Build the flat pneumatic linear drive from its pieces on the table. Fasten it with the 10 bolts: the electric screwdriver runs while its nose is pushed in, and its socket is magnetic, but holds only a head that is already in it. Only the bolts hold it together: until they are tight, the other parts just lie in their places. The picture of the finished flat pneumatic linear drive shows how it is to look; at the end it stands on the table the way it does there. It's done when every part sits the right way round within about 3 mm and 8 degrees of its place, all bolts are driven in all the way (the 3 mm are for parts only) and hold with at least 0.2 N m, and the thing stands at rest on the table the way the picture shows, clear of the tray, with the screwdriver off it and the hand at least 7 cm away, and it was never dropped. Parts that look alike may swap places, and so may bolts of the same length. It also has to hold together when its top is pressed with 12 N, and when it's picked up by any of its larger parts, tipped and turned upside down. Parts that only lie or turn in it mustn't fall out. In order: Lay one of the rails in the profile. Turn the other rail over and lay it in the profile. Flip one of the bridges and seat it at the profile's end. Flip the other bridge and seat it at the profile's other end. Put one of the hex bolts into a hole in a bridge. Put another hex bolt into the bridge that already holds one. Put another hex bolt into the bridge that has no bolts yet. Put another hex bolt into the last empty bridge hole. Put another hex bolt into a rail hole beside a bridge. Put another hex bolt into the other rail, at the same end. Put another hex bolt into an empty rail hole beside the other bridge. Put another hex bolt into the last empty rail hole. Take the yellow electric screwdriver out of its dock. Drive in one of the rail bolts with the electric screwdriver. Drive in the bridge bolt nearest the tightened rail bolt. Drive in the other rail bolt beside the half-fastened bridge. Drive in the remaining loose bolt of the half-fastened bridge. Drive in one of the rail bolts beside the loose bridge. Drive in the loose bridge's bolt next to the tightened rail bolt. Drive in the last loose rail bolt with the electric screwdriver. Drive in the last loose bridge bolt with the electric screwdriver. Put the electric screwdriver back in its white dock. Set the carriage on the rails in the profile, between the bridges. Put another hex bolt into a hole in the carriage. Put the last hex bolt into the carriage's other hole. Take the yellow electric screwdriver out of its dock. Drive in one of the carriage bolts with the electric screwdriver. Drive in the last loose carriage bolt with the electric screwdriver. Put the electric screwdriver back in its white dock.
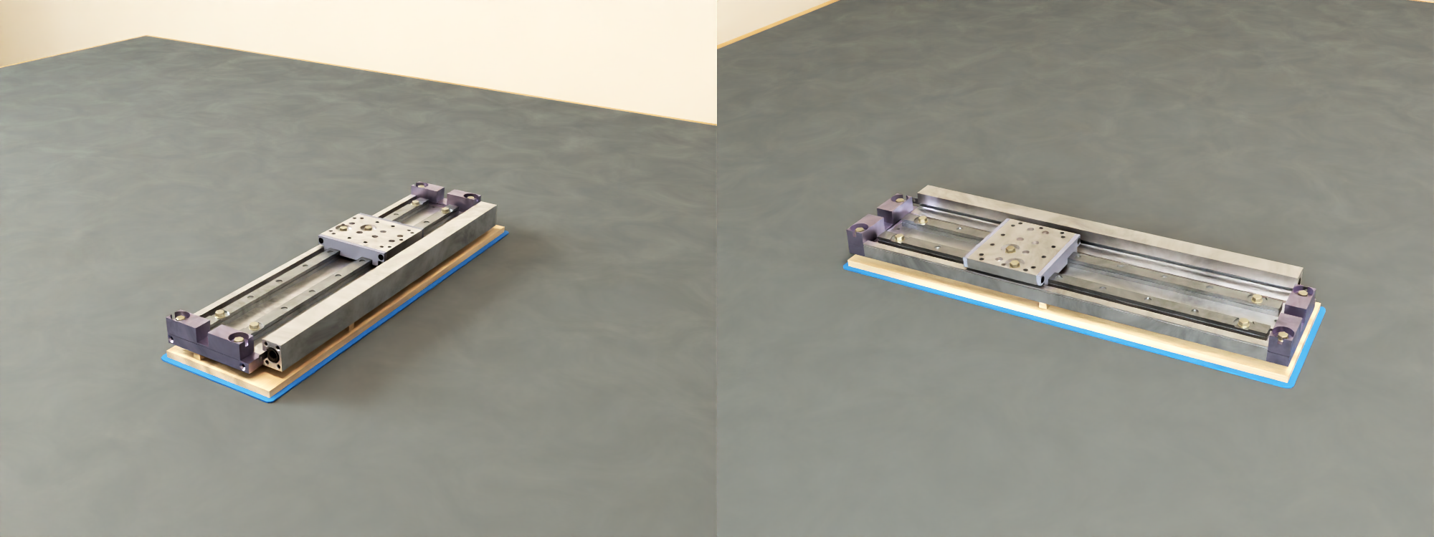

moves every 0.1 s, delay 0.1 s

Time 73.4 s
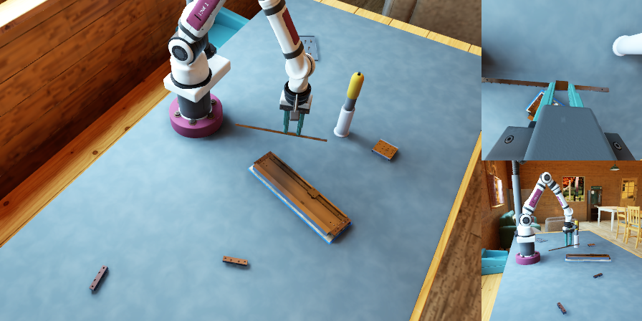C552 R538719441507599511595497469026

R507500451516516493500
R507502451516517492500
R506503451516517490500
R507503451515516489500
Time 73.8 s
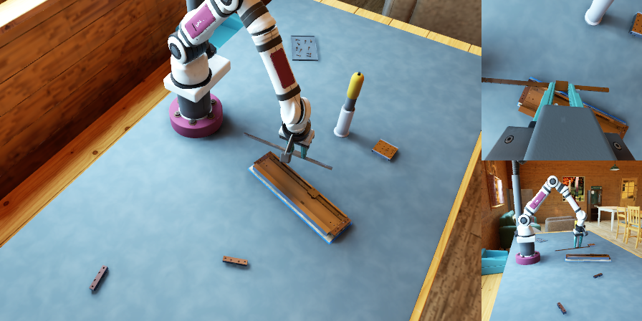C552 R540719424519593530586498449026

R507504452514516489500
R507506454513515489500
R505508460510513490500
R504510470507511492500
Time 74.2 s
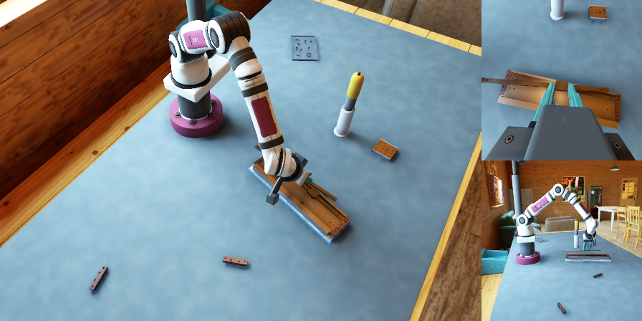C552 R543721404541581542573499431026

R502511480505507495500
R501509490503504497500
R501506496
hold
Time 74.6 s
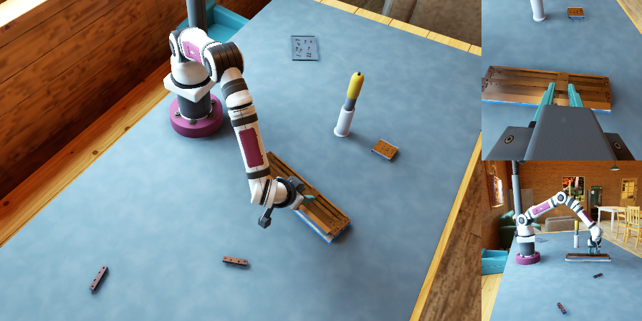C552 R544725395552573544565500424026

hold
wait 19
R500501500
R499503500
R499505500
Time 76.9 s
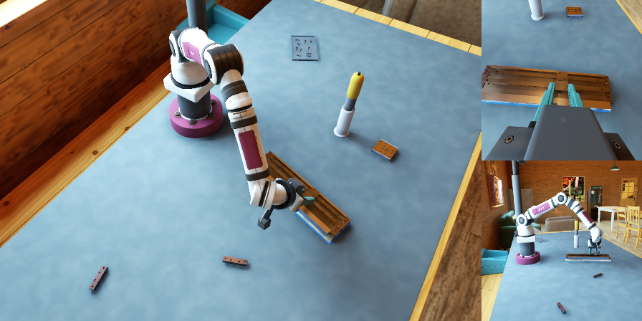C552 R544726395552573543564499423026

R499506500
R500505500
R500504500
R500503500
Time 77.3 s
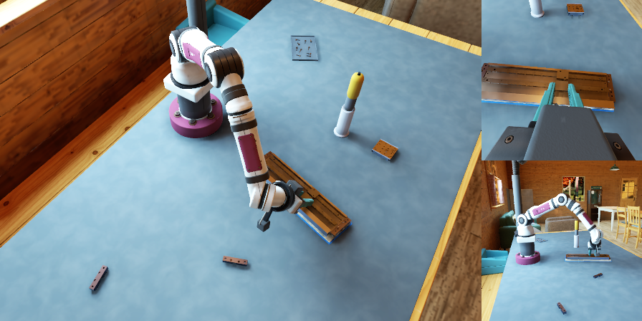C552 R544728395552573543564499423026

R500503500
R500503500
hold
hold
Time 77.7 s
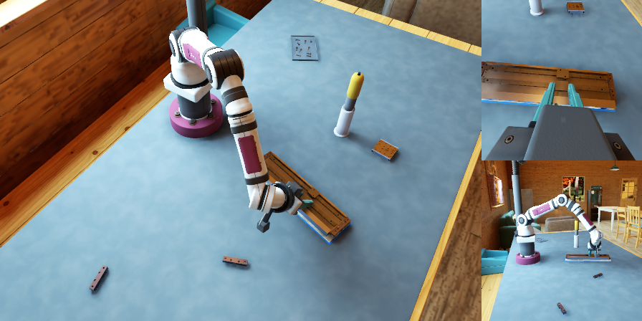C552 R544729395552573543564500423026

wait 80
R500501500499500500514
R500501500499500500508
hold
hold
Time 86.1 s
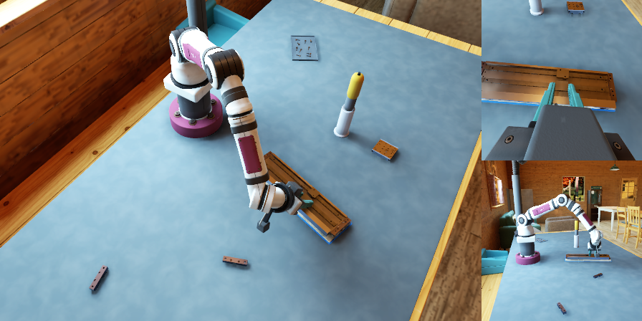C552 R544730395552574543564499423034

hold
R501495500
R500491499501501501500
R498487499502502505500
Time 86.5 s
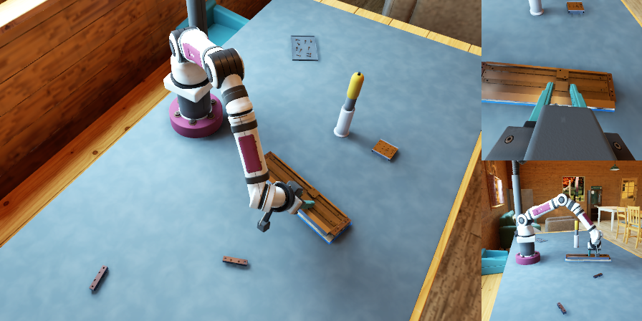C552 R544729395552574543564499423034

R496485498502504509500
R494484496504506514500
R492486495505509518540
R489490493505511523500
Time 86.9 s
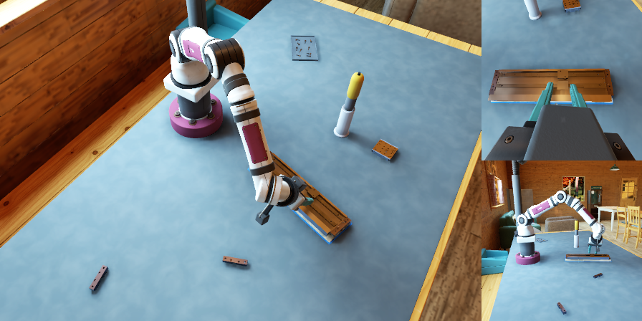C552 R542722393543579543558512419034

R488494492504512525500
R487497492503513526500
R487499492502514526500
R487502491499515526500
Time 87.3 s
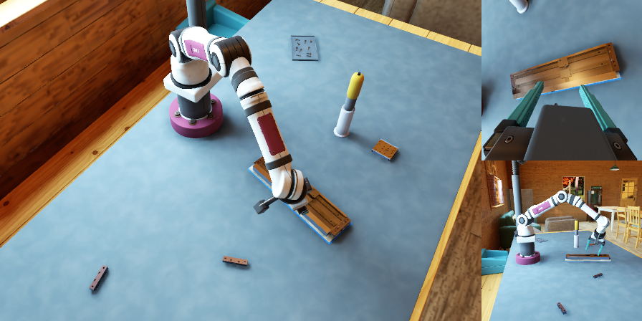C552 R537720390521589541533533412074

R487504490497515526500
R487505490495516525500
R487507490493516524500
R486506490491516523500
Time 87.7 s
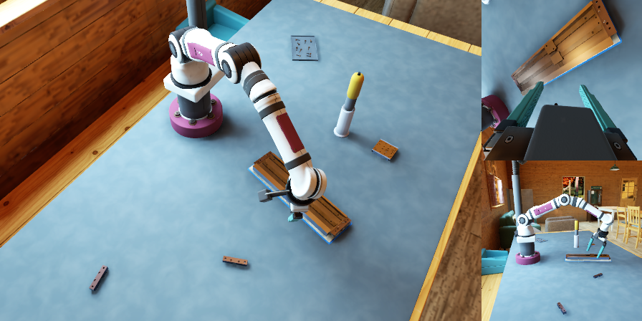C552 R532721386496594535499535406074

R485504490489516522500
R486502489486515521500
R486501489484515520500
R486499488482515518500
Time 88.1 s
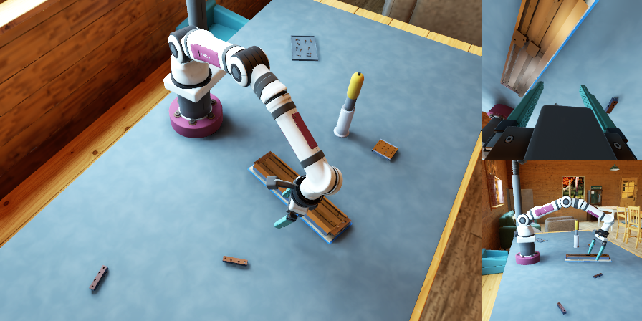C552 R526723382473594522469513406074

R486497487481515516500
R487497488479515514500
R487497488478515512500
R487498488476514510500
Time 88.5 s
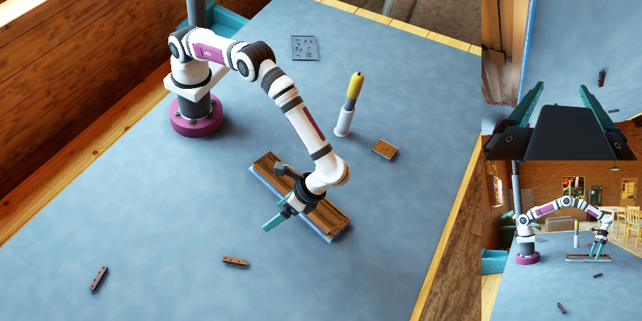C552 R519722376453589501448474419074

R486499487475513508500
R487501487474512504500
R487500487473512501500
R487499486473512499500
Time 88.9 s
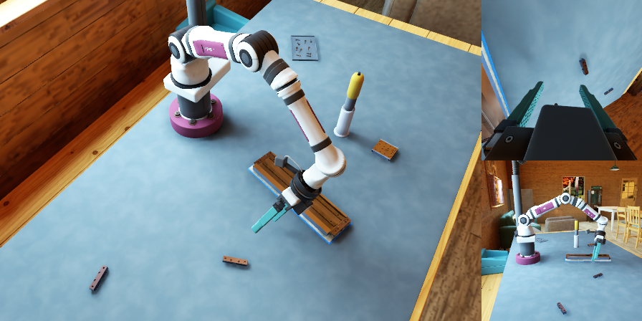C552 R514722371446582481439447442074

R487499486473511496500
R487500486473510493500
R487500487474509489500
R487501486475508486500
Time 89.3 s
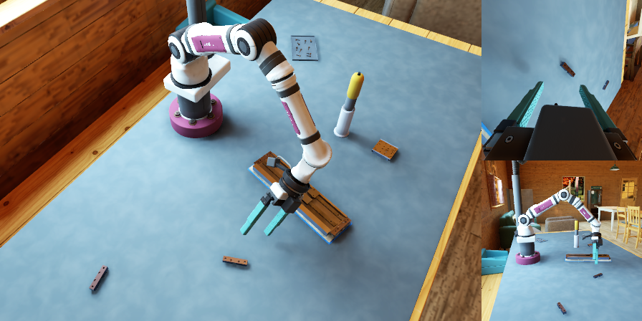C552 R508722364449574456426436480074

R487502486477508484500
R488504487479507481500
R489506487482507478500
R488509488485507476500
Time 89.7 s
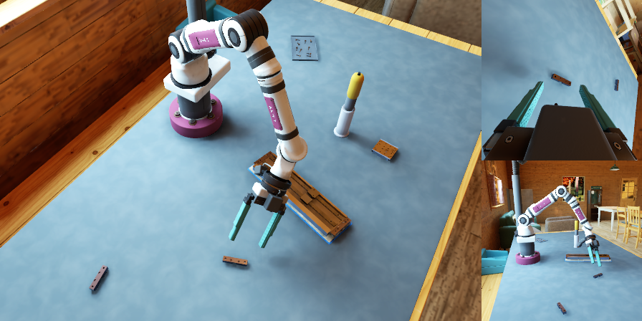C552 R504723359460570440412452503074

R488509489487507475500
R489509491490506476500
R491508492493505479500
R493507494496503484500
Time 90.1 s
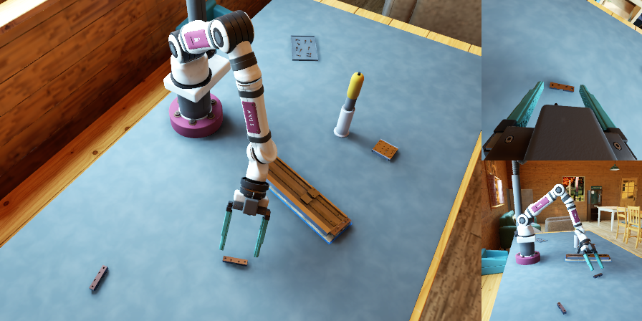C552 R499727354479570431402486517074

R495505496498502490500
R498502498499501495500
hold
hold
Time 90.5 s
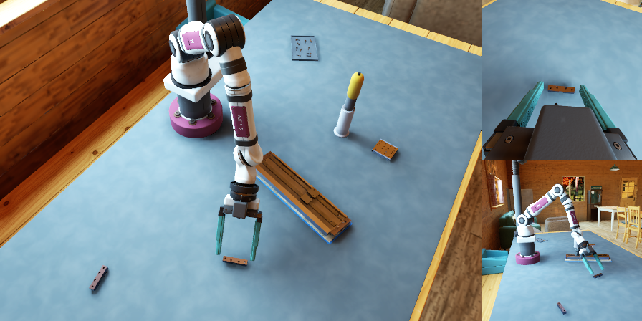C552 R497729353486570430402500519074

hold
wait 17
R500501500
R500503500
R499507500
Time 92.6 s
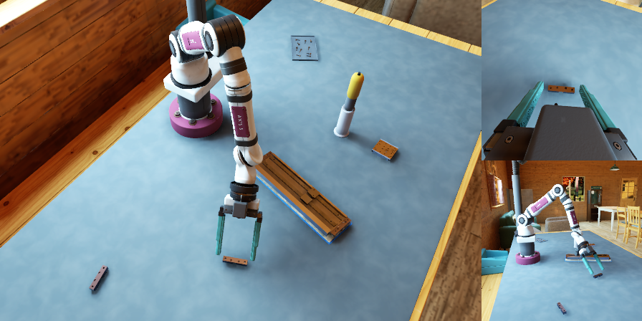C552 R497729353486570430402500519074

R500510500500501500500
R500511501
R500509501
R500506500500500500460
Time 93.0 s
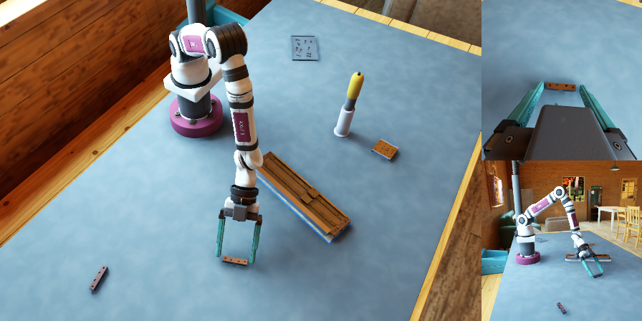C552 R497733353485570430402499520074

R500503500500500500460
R500500500500500500460
R500499500500500500460
R500500500500500500460
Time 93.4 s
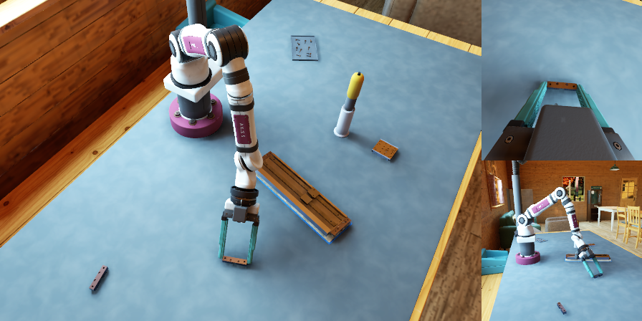C552 R497734353485570430402499520061

R500500500500500500490
R500500500500500500490
R500500500500500500490
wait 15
R500497500
R500493500
R500489500499501501500
